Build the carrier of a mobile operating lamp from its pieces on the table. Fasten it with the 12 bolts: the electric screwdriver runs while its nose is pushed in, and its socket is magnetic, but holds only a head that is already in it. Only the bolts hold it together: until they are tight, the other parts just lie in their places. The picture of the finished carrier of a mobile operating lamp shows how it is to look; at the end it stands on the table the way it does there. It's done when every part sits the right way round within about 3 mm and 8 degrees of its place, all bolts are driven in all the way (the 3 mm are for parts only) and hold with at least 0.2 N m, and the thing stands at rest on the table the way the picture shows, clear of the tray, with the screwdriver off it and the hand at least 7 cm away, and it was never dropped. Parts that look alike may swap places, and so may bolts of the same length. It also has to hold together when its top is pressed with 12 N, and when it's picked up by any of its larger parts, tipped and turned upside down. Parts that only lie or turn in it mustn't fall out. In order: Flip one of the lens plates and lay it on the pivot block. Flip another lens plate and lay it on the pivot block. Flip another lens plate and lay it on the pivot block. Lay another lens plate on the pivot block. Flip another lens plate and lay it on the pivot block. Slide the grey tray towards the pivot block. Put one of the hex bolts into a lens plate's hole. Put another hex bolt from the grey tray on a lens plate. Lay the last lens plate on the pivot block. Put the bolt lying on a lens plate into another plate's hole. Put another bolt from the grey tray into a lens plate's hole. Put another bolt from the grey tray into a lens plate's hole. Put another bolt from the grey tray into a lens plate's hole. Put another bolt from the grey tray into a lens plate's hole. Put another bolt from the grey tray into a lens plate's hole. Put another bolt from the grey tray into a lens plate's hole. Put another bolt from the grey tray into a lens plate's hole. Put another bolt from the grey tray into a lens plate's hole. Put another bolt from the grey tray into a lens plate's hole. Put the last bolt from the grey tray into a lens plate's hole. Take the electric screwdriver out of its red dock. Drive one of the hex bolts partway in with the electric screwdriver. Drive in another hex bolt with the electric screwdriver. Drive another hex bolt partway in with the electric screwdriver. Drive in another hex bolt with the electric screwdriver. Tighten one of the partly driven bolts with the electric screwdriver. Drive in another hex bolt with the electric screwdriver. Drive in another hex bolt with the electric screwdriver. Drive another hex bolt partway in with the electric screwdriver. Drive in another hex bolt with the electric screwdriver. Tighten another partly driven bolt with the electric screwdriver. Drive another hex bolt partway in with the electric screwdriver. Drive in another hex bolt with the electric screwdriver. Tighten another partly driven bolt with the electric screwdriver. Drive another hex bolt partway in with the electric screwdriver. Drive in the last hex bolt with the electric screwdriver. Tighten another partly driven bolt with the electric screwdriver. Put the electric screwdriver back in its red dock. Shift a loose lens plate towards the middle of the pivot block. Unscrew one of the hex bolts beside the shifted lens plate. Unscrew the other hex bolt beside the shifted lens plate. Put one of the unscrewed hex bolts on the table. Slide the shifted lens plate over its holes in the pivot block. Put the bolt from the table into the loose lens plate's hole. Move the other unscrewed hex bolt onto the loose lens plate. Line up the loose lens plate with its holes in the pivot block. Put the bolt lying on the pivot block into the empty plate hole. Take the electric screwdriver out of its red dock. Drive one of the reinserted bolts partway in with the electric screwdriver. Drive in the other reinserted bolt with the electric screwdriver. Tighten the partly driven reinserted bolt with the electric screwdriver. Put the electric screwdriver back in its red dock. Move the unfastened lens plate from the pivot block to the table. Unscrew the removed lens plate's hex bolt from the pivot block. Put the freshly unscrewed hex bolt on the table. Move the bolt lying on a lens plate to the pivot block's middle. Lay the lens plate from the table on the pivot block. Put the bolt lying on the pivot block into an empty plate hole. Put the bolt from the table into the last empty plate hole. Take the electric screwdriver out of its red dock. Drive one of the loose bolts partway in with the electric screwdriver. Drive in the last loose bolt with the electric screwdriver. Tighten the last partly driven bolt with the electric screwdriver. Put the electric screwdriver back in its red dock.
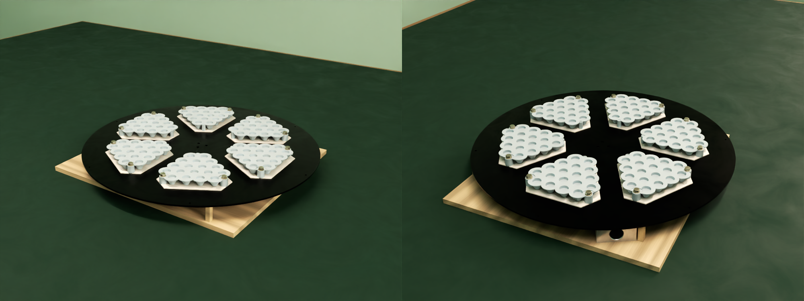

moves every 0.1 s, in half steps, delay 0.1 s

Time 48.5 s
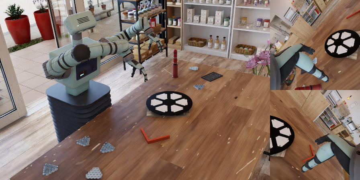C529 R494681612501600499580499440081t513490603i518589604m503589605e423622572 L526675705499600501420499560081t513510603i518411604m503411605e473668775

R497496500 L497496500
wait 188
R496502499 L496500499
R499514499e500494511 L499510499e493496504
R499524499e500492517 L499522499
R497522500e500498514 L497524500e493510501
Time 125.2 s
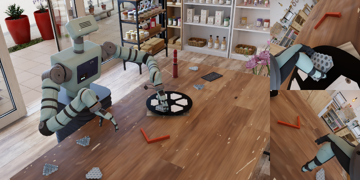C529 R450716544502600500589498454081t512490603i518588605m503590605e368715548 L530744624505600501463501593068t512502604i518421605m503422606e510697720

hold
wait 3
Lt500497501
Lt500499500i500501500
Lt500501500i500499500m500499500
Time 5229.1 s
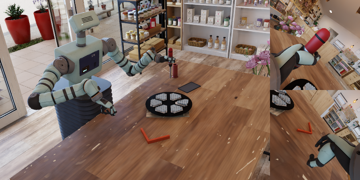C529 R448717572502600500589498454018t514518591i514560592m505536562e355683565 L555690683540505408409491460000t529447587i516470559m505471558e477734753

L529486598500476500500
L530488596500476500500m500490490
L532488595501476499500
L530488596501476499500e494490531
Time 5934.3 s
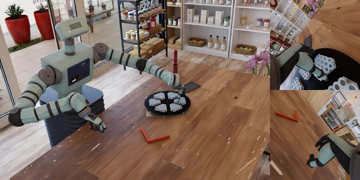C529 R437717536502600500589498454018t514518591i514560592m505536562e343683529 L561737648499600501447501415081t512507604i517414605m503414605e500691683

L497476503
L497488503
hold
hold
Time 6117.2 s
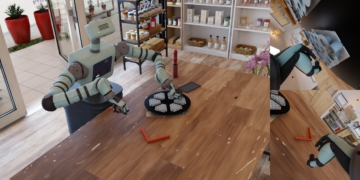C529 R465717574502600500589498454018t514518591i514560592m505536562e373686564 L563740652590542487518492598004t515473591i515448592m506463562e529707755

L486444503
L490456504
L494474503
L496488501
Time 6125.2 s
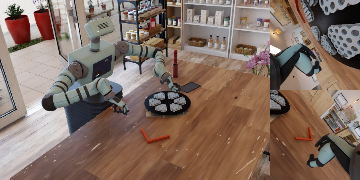C529 R465718574502600500589498454018t514518591i514560592m505536562e373686565 L561730652590542487518492598004t515473591i515448592m506463562e529701755

R497496503 L497494503e482482496
R497498503 L496500504e486488494
L500498500
hold
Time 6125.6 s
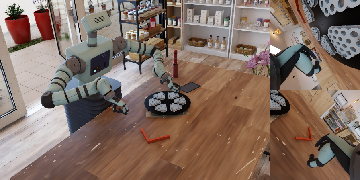C529 R465717574502600500589498454018t514518591i514560592m505536562e372683567 L561729652590542487518492598004t515473591i515448592m506463562e526697755

hold
L499494501
hold
hold
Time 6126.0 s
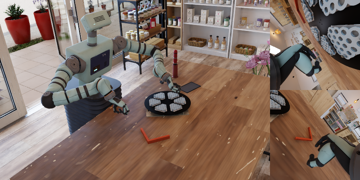C529 R465717574502600500589498454018t514518591i514560592m505536562e372683567 L561729652590542487518492598004t515473591i515448592m506463562e526698755

hold
hold
hold
hold
hold
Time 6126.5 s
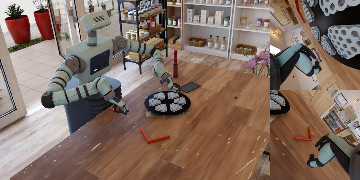C529 R465717574502600500589498454018t514518591i514560592m505536562e372683567 L561729652590542487518492598004t515473591i515448592m506463562e526698755

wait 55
Li500499501m499500501
Lt500505506i499493507m499499506
Lt500517513i498480513m499494524
Lt500530513i500470511m498472539
Lt500528508i503473506m499452536
Lt498523500i502485500m500452520
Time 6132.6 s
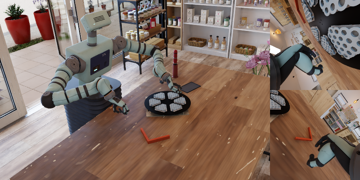C529 R465717574502600500589498454018t514518591i514560592m505536562e372683567 L561729652590542487518492598044t515494605i514423605m504451594e526698755

Lt498512498i502493499m499474505
Li502496499m500487499
hold
Lm500496500
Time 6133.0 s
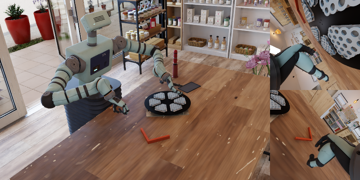C529 R465717574502600500589498454018t514518591i514560592m505536562e372683567 L561729652590542487518492598081t513510603i517412604m503413605e526698755

hold
hold
L500492506496498501500
L500488511491498506500
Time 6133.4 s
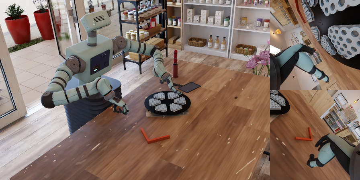C529 R465717574502600500589498454018t514518591i514560592m505536562e372683567 L561729652590542487517493598081t513511603i518411604m504410605e526698755

L501482518483496511500
L503476523476494515500
L504476527473492518500
L504476530472492519500
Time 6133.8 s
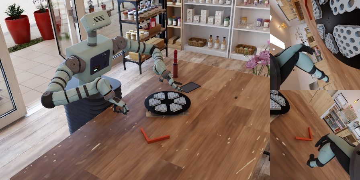C529 R465717574502600500589498454018t514518591i514560592m505536562e372683567 L562724657585550483513511599081t513511603i518411604m504410605e524697762

L504474530470492521500
L505472528469490519500
L505472528470490518500
L505474528472492519500
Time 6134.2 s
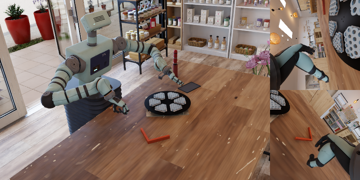C529 R465717574502600500589498454018t514518591i514560592m505536562e372683567 L563719664578558476503535594081t513511603i518411604m504410605e519699770

L507472527472492519500
L505472528470490518500
L504474530470490518500
L504476530469492519500
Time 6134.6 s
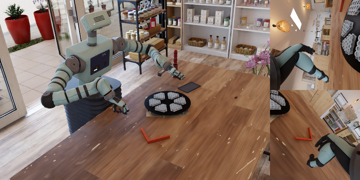C529 R465717574502600500589498454018t514518591i514560592m505536562e372683567 L565713670570563467490555583081t513511603i518411604m504410605e514701776

L504474530470492521500
L504474530472490519500e472514517
L505474528470490518500
L505474528470490518500
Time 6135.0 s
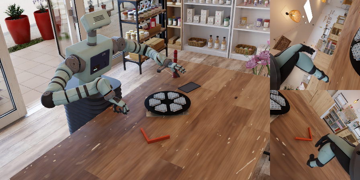C529 R465717574502600500589498454018t514518591i514560592m505536562e372683567 L566708677562565456475570567081t513511603i518411604m504410605e507705781

L507478527472490519500
L508478526472492519500
L505476528470492518500
L504474530470490518500
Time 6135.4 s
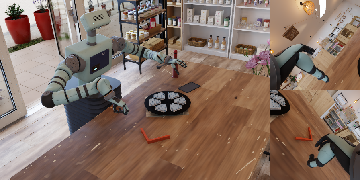C529 R465717574502600500589498454018t514518591i514560592m505536562e372683567 L568704683556563446460578548081t513511603i518411604m504410605e501710783

L504476530470490521500
L504476530470492521500
L504474530470492518500
L504474527470490518500
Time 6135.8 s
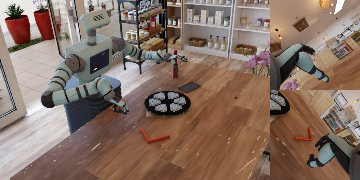C529 R465717574502600500589498454018t514518591i514560592m505536562e372683567 L569699690550557435444579527081t513511603i518411604m504410605e496715783

L504476527472490519500
L503476528472490519500
L503476528469492519500
L504476530469492519500
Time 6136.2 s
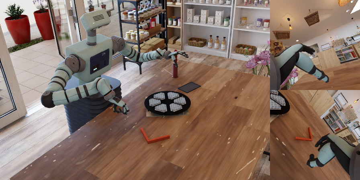C529 R465717574502600500589498454018t514518591i514560592m505536562e372683567 L570694696546549426431573505081t513511603i518411604m504410605e491721781

L504476530472490519500
L504476530472490519500
L505476528470492518500
L504476527472492519500
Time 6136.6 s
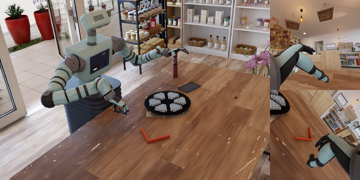C529 R465717574502600500589498454018t514518591i514560592m505536562e372683567 L571690702545538419421560485081t513511603i518411604m504410605e488725778

L503476528470490521500
L503476528469490519500e496518479
L503476528472490519500
L503478528472492519500
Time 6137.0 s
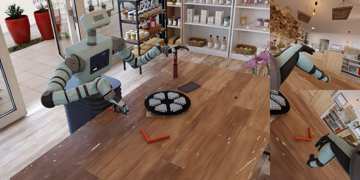C529 R465717574502600500589498454018t514518591i514560592m505536562e372683567 L572685708545526415415541467081t513511603i518411604m504410605e487729775

L503476528472492519500
L503476528472490519500
L504476527469490519500
L504476524470490518500
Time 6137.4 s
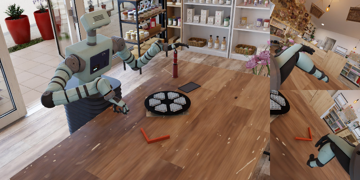C529 R465717574502600500589498454018t514518591i514560592m505536562e372683567 L573681715548513413413518455081t513511603i518411604m504410605e487732769

L504478524473492518500
L504478524473492518500
L500482520479492515500
L498486513486496511500
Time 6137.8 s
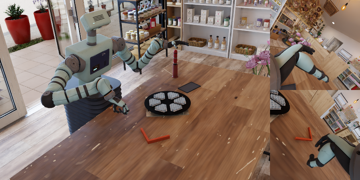C529 R465717574502600500589498454018t514518591i514560592m505536562e372683567 L574677719552503415415497448081t513511603i518411604m504410605e490733764

L499490507493498504500
hold
hold
L499496501500500500500
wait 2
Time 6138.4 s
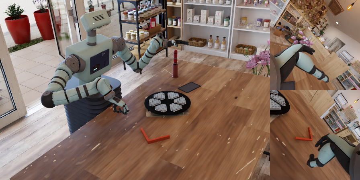C529 R465717574502600500589498454018t514518591i514560592m505536562e372683567 L574676720553501415415493447081t513511603i518411604m504410605e490732764

hold
B494504500
B483511500
B472518500
B463525499
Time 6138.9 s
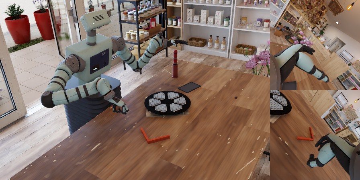C529 R463718580502600500589499454018t514518591i514560592m505536562e369683575 L572676726553502415415494447081t513511603i518411604m504410605e487733772

B456530499
B453531500
B454531500
L500498494 B458528499
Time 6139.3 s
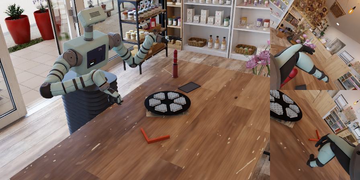C529 R454717605502600499589498454018t514518591i514560592m505536562e361683598 L563676751553501415415494447081t513511603i518411604m504410605e480732795

B465523499
B476516500
B488508500
hold
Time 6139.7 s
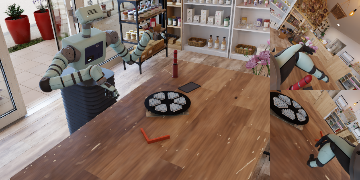C529 R450716618502600499588498453018t514518591i514560592m505536562e357683611 L559676764552501415415493448081t513511603i518411604m504410605e476732807

hold
hold
hold
hold
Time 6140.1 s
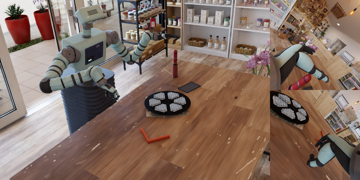C529 R450717617502600500588498453018t514518591i514560592m505536562e357683611 L560676762552501415415494448081t513511603i518411604m504410605e476733807

hold
hold
hold
hold
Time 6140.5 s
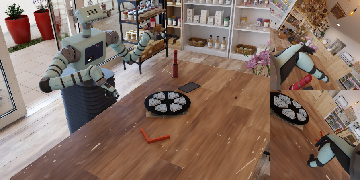C529 R450717617502600500588498453018t514518591i514560592m505536562e357683611 L559676763552501415415494448081t513511603i518411604m504410605e476733807

hold
hold
hold
hold
L499506501
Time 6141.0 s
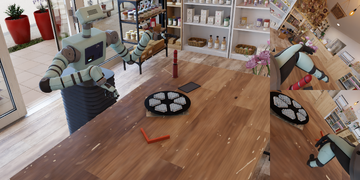C529 R450717617502600500588498453018t514518591i514560592m505536562e357683611 L559676763552501415415494448081t513511603i518411604m504410605e476733807

L497518503
L496538504
L497558506
L497570506
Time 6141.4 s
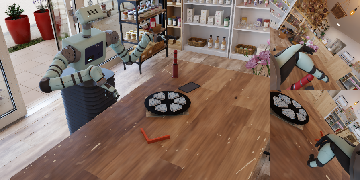C529 R450717617502600500588498453018t514518591i514560592m505536562e357683611 L559683763552501415415494448081t513511603i518411604m504410605e469736806

L494578506
L493582507
L494584508499498499500
L494582506
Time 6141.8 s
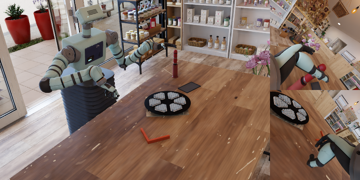C529 R450717617502600500588498453018t514518591i514560592m505536562e357683611 L558701764553501415415494447081t513511603i518411604m503410605e455741805

L494580503
L496562501
L494540503
L496518501
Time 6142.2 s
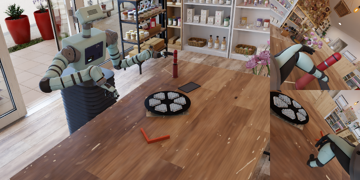C529 R450717617502600500588498453018t514518591i514560592m505536562e357683611 L557717765553500415415494447081t513511603i518411604m503410605e447742805

L499504501
hold
hold
hold
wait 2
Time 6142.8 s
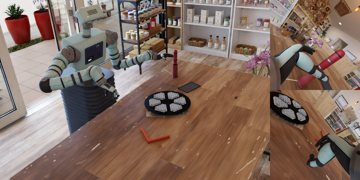C529 R450717617502600500588498453018t514518591i514560592m505536562e357683611 L557718765553500415415494447081t513511603i518411604m503410605e447742805

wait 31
L503498494
L510498485
L517496475
L524496465
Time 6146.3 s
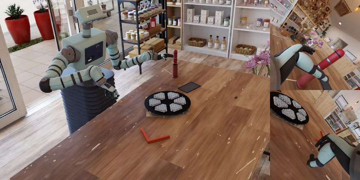C529 R450717617502600500588498453018t514518591i514560592m505536562e357683611 L559718762553500415415494447081t513511603i518411604m503410605e450743802

L529498461500500503500
L530500459e534504458
L527500462500498500500
L524498465
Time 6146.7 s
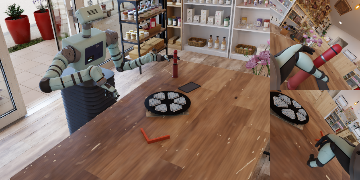C529 R450717617502600500588498453018t514518591i514560592m505536562e357683611 L566719753553501415415493447081t513511603i518411604m503410605e456744793

L520498469
L516496476
L513496479
L512498477
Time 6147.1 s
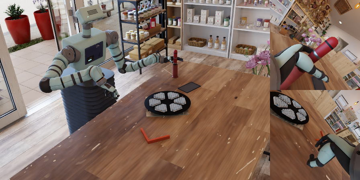C529 R450717617502600500588498453018t514518591i514560592m505536562e357683611 L570719747554501416416493446081t513511603i518411604m503410605e461744786

L510498482
L507496487
L503496494
hold
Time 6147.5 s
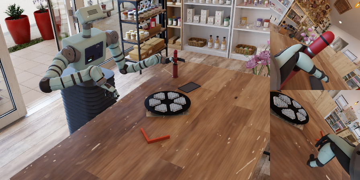C529 R450717617502600500588498453018t514518591i514560592m505536562e357683611 L573719743554501416416493446081t513511603i518411604m503410605e462743783

hold
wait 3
Lt501498501i500506502m500501500
Lt505485503i500528501m500517499
Lt511463501i499552483m501546484
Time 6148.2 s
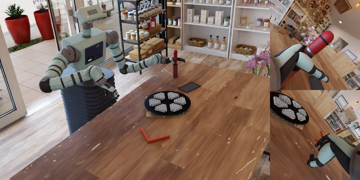C529 R450717617502600500588498453018t514518591i514560592m505536562e357683611 L573719743554501416416493446081t513510604i518414605m504411605e462743783

Lt513446489i499550457m501553461
Lt510453484i496526451m500537452
Lt505469481i499503465m500513464
Lt502487489i502497487m500502486
